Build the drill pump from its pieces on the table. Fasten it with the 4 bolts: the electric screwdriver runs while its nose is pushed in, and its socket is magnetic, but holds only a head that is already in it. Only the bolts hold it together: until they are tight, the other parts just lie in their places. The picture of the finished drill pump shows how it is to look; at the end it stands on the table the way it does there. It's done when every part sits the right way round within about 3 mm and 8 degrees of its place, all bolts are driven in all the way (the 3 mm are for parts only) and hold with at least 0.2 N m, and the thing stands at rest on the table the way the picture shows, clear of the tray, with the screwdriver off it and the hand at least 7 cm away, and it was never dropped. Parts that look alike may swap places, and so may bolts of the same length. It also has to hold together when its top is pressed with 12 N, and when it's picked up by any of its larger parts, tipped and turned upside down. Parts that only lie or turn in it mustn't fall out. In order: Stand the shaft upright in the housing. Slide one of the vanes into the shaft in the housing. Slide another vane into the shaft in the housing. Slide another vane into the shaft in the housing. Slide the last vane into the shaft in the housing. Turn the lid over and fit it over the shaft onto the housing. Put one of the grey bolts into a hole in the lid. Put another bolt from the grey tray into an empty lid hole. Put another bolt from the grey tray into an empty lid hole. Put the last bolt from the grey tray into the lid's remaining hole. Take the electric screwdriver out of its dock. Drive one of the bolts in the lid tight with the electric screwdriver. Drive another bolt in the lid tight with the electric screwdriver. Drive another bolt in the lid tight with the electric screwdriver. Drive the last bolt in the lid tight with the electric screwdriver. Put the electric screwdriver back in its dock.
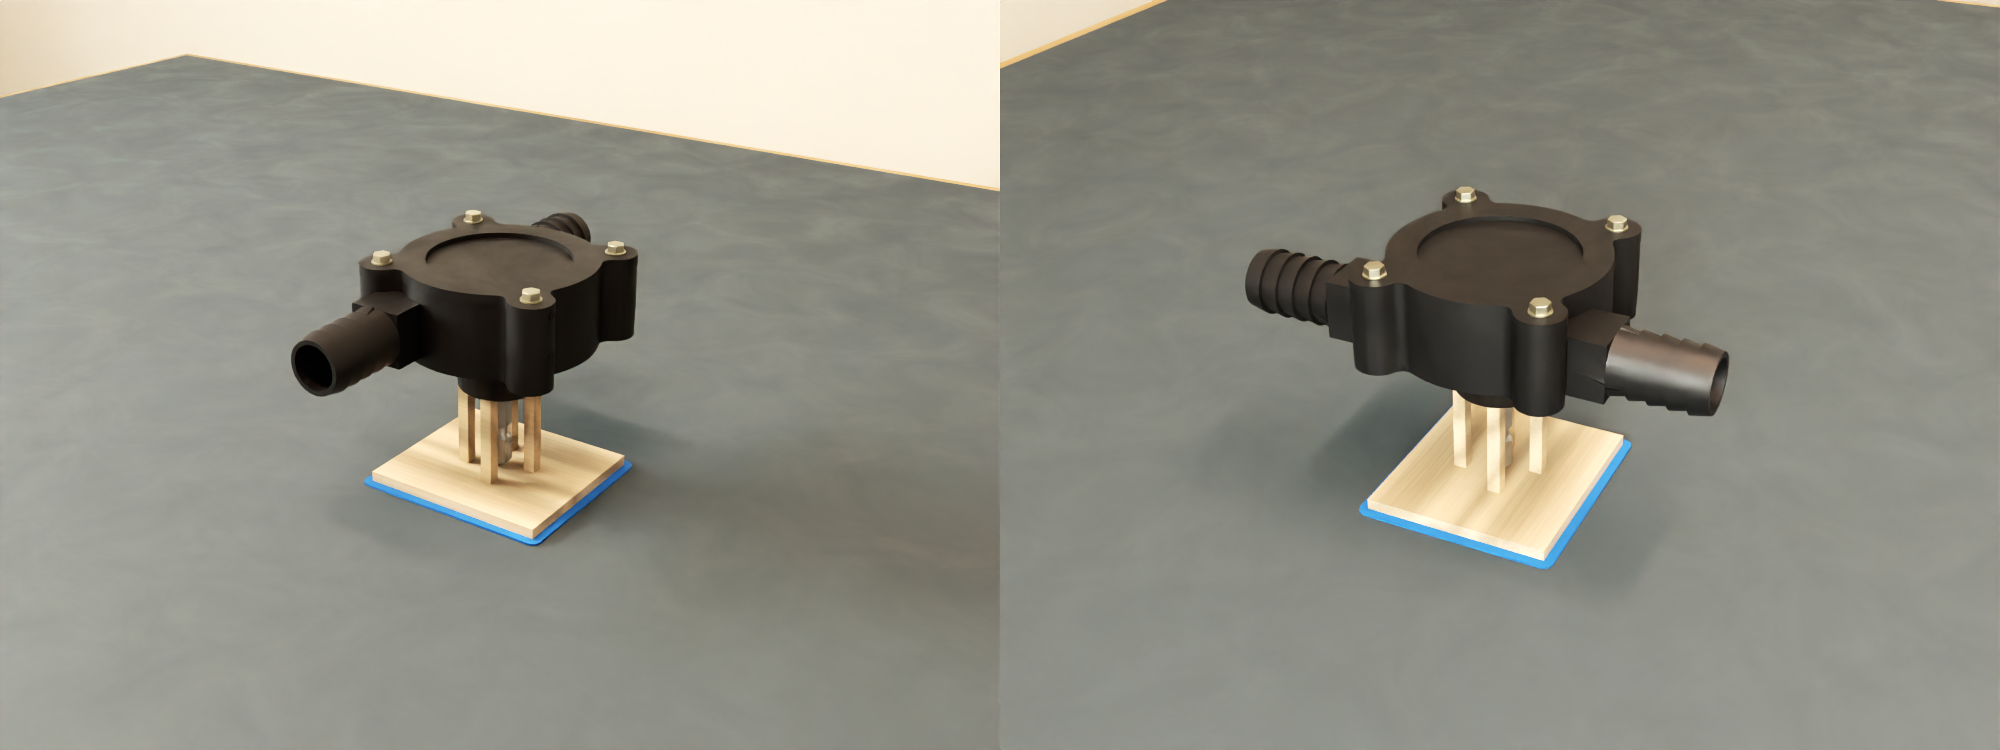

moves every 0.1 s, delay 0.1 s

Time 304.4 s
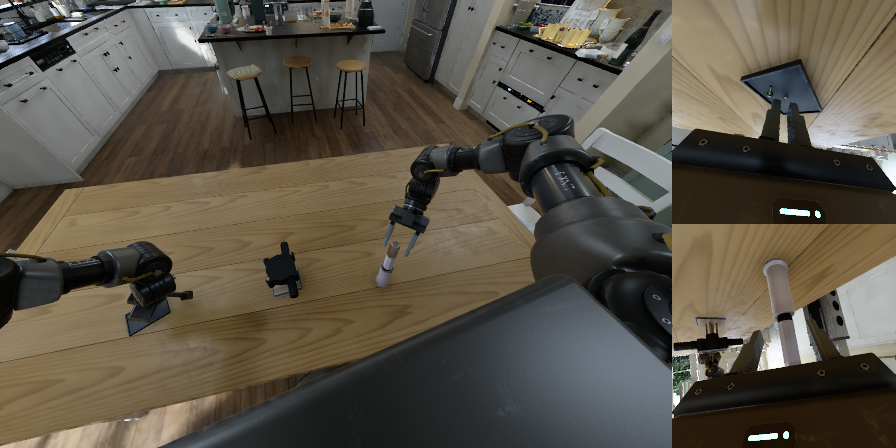C551 R545649342462564433587500450060e596560344 L352676304440580499502500400011e371573275

L500505500
L500505500
L500504501
L500504500
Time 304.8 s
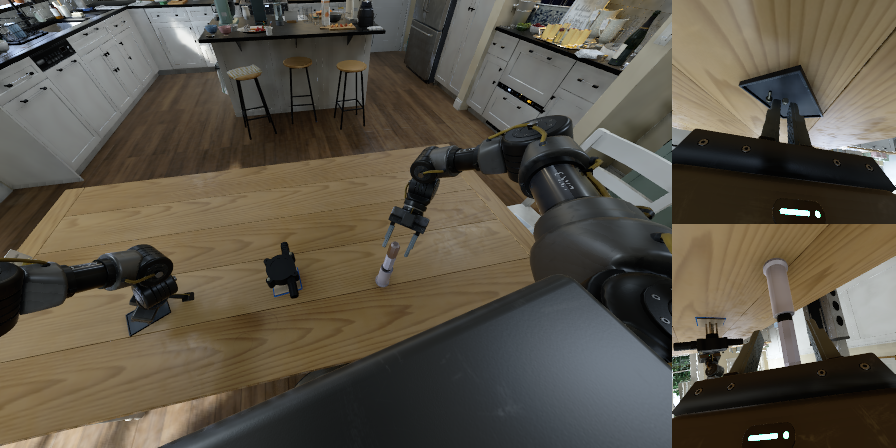C551 R545650342462564433587500450060e596561344 L352679304440580499501500400011e371575274

L500503500
L500503500
L500502500
L500503500
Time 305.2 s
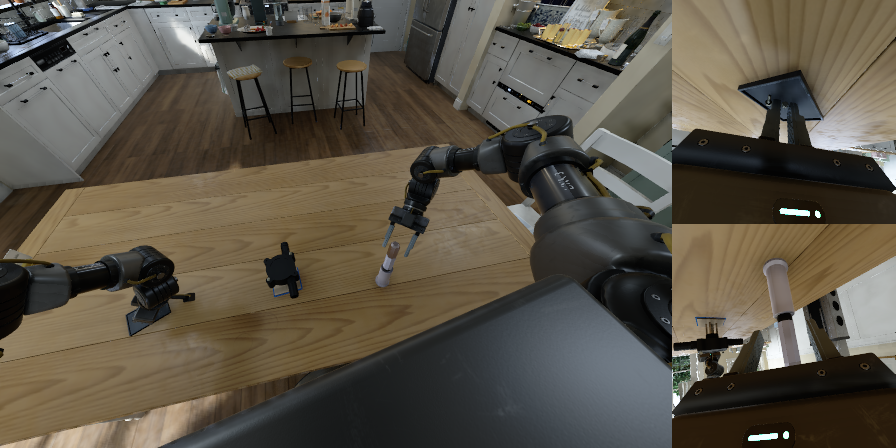C551 R545649342462564433587500450060e596561344 L352680304440580499501500400011e372576274

L500500500
hold
hold
hold
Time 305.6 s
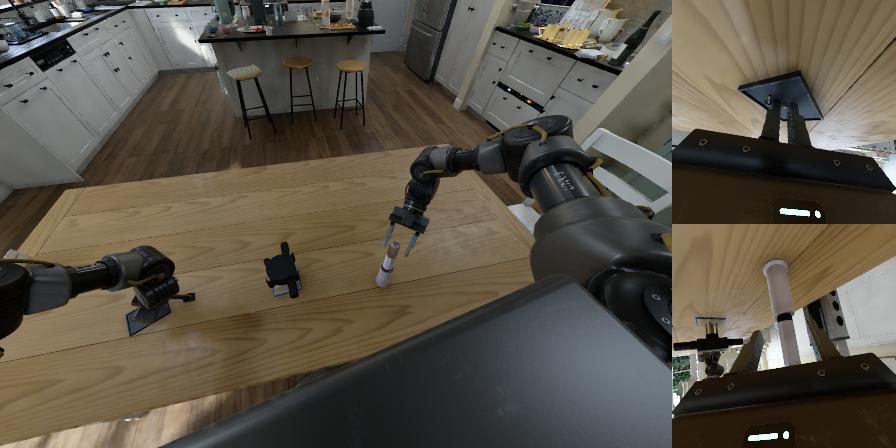C551 R545649342462564433587500450060e596561344 L352680304440580499501500400011e372576274

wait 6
L500500499500500500489
hold
hold
hold
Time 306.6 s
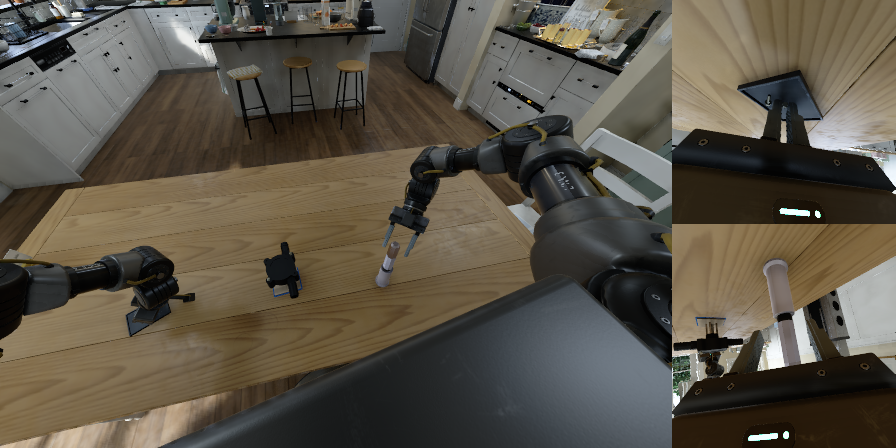C551 R545649342462564433587500450060e596561344 L352680304440580499501500400009e372576274

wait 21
L500496500
L500490500
L502481501500500498500
L505476501501500496500
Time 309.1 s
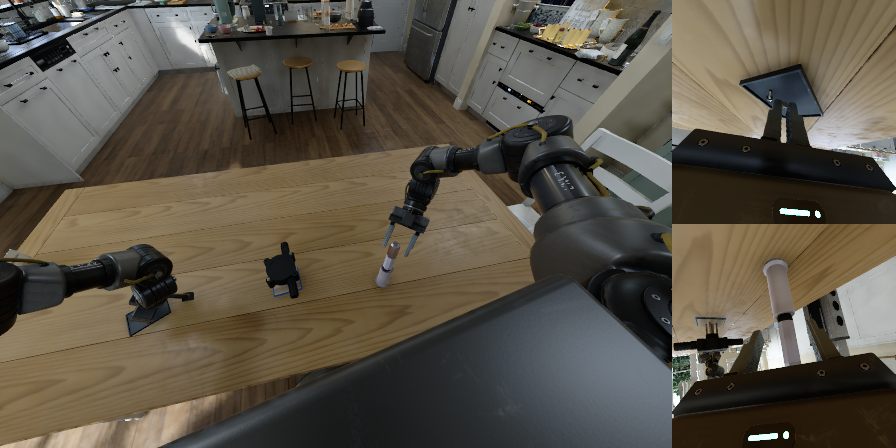C551 R545649342462564433587500450060e596561344 L352677304440580499501500400008e371575273

L511476502502500491500
L518481502503500484500
L527482504505500476500
L534480505506501468500
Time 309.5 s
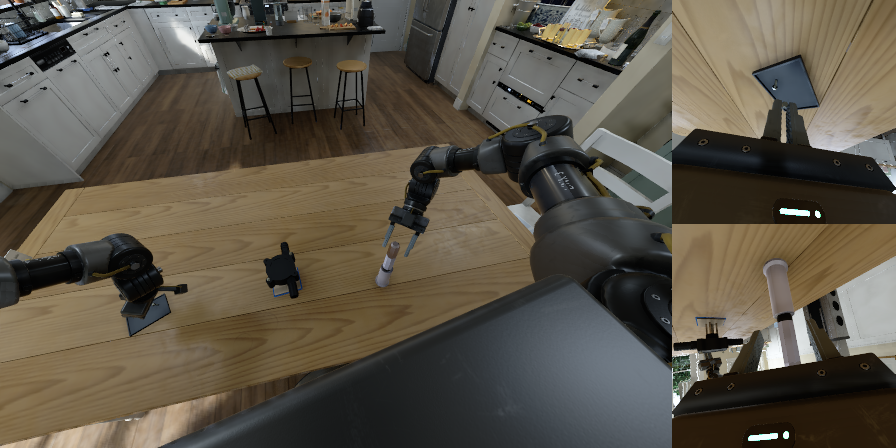C551 R545649342462564433587500450060e596561344 L358668305454589503501504400008e364566269

L540479506506500464500
L545478507506499462500
L546477509505498462500
L547477510504497462500
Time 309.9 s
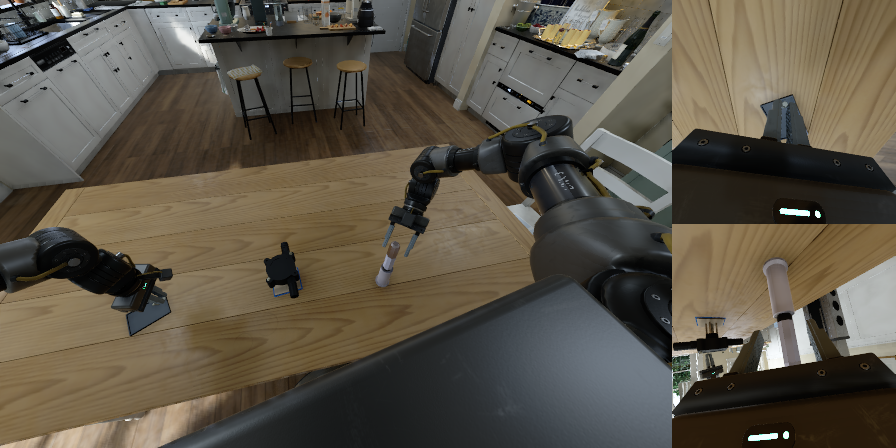C551 R545649342462564433587500450060e596561345 L375660308500599511506511401008e354559254

L547480509502496465500
L547482508501495468500
L546483508499495471500
L546484508499494473500
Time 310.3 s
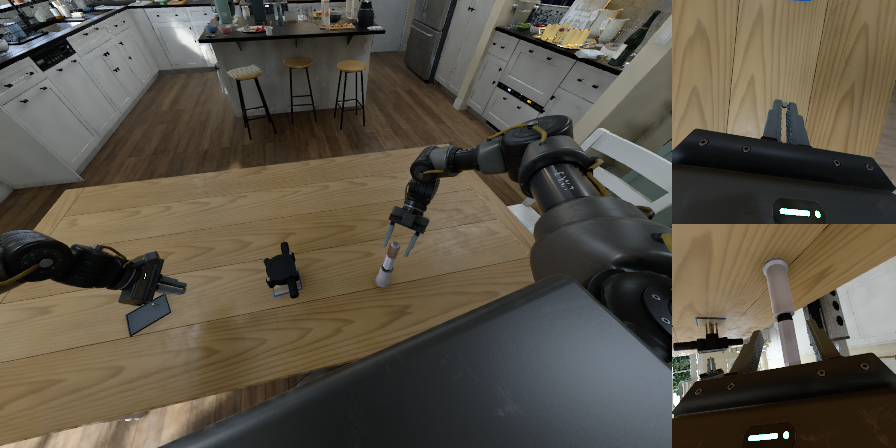C551 R545649342462564433587500450060e596561344 L393652311543589515517509402008e351561246

L546486508498493477500
L546488508498492480500
L546489508497492484500
L547491508497492487500e505514504
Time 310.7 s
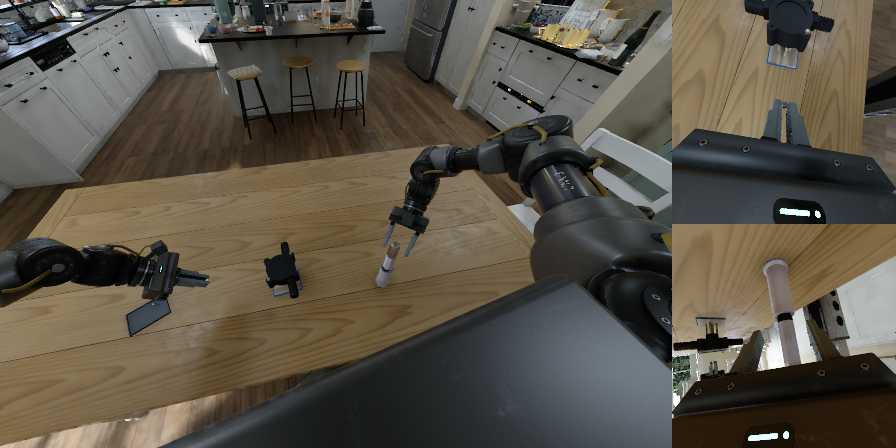C551 R545649342462564433587500450060e596561344 L412646315566572519528499404008e351568246

L547493508497491491500
L546495507498490494500
L546496507498489496500
L547497507498489499500
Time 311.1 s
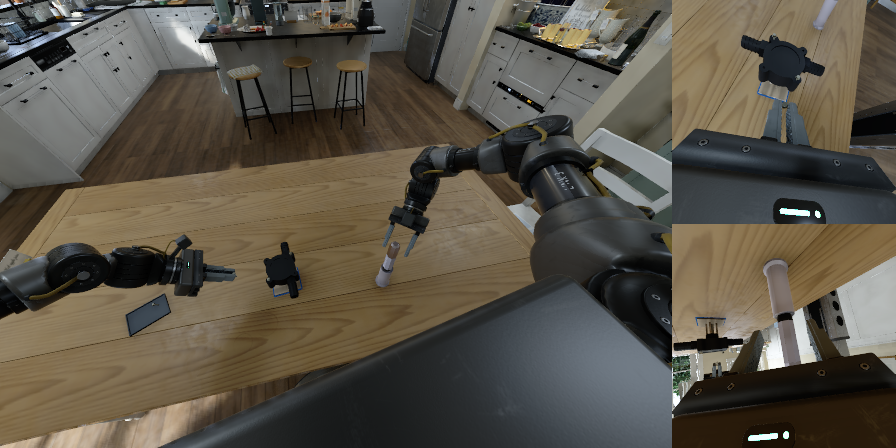C551 R545649342462564433587500450060e596561344 L430643318572565525539492408008e354573248

L547498508499489502500
L546499509499488504500
L545500509499488506500
L544501507500488507500
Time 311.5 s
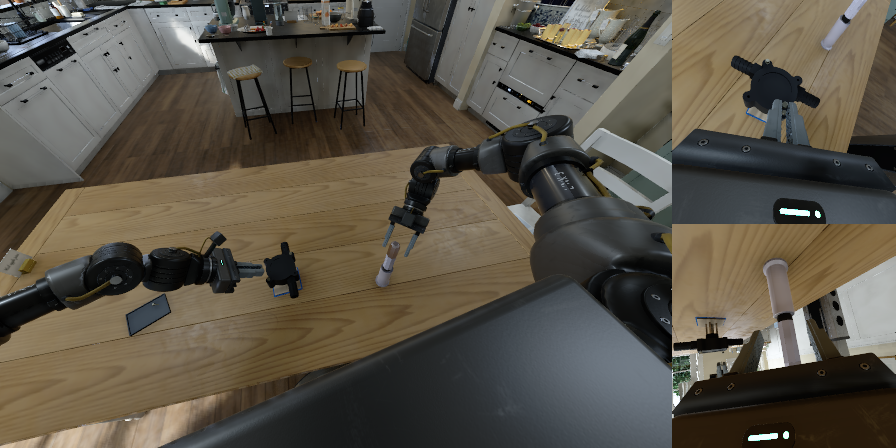C551 R545649342462564433587500450060e596561344 L449643322565568535554491416008e359579255

L540501506501490507500e527506534
L533502505501491507500
L524505504501494505500
L517511502500496504500
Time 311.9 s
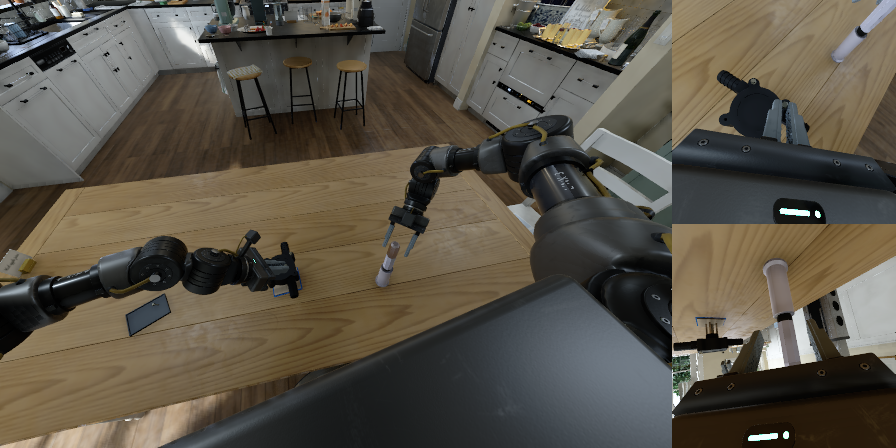C551 R545649342462564433587500450060e596561344 L465644325552574544566498425008e371583270

L508515501500498502500
L503515500
L499511500
hold
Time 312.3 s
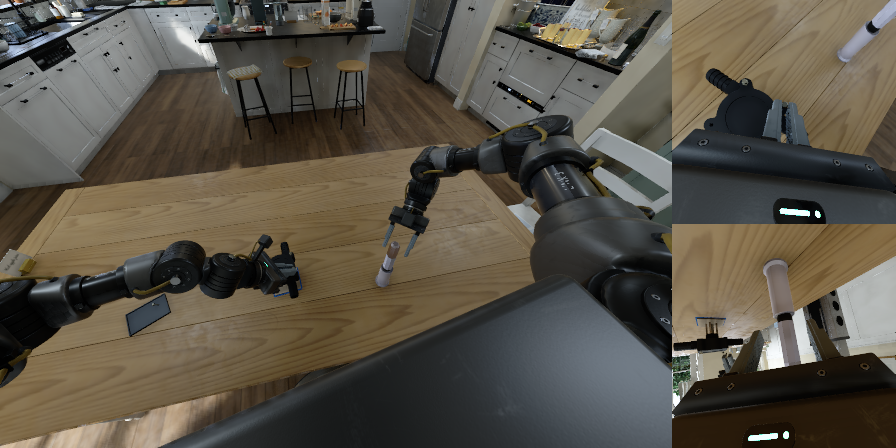C551 R545649342462564433587500450060e596561344 L468649325549575545567500426008e375586272

hold
hold
hold
hold
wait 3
